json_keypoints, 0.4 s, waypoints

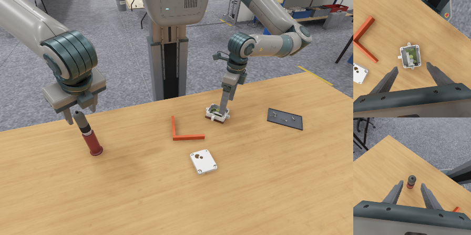R 515 -457 217, -44 -24 -87, -50 86 1, 62. L 477 91 85, -1 0 -100, -66 75 0, 100. Base. Camera 994 -313 589, -69 23 -69, 32 95 0
{"right": {"points": [567.1, -427.9, 320.5, 535.4, -492.6, 216.2, 494.3, -421.9, 216.9]}, "left": {"points": [478.0, 90.9, 204.6, 437.9, 135.8, 84.8, 516.5, 45.6, 84.5]}, "base": [0.0, 0.0, 0.000]}

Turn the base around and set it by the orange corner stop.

{"right": {"points": [567.2, -427.9, 320.4, 535.5, -492.6, 216.1, 494.4, -421.9, 216.8]}, "left": {"points": [467.7, 82.2, 156.9, 427.8, 125.7, 36.5, 506.4, 35.6, 37.3]}, "base": [0.1, 0.0, 0.000]}
